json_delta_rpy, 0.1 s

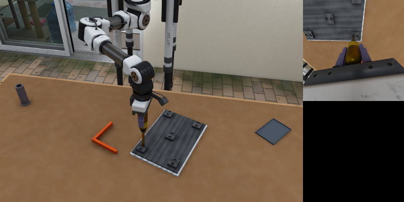R 812 142 935, 0 0 -100, 100 -9 0, 35. Base. Camera 1552 299 1671, -75 -13 -64, -17 98 1

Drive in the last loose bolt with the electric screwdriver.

{"arm": {"grip": 0.01}}
